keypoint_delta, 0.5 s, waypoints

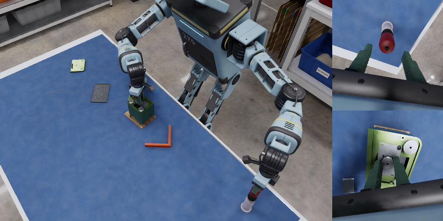R -123 1182 1015, 6 100 -2, -36 0 -93, 23. L 373 1097 505, 0 100 0, 66 0 75, 60. Base. Camera 1329, 1 78 63, 100 -1 0

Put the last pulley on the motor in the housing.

R506502498479501482495501525 L500500500 B500500500
